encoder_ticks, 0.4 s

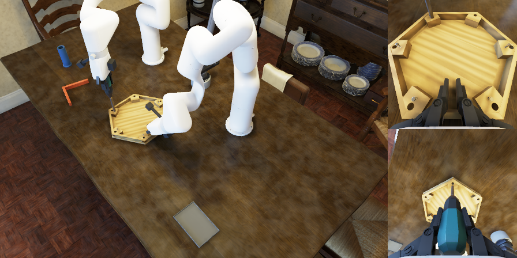R joints 16 -2 15 123 1 58 83, 449 -99 204, 0 1 -100, -80 -60 -1, 33. L joints 44 10 -23 151 97 46 -152, 375 98 36, 6 -73 -68, -100 -8 0, 13. Camera 828 887 1084, -42 -48 -77, -75 66 0
2225,2025,2218,3451,2057,2712,2998,33,2544,2161,1781,3768,3150,2569,313,13

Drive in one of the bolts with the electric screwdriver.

2225,2021,2217,3451,2056,2715,2998,20,2546,2174,1784,3765,3162,2568,304,12
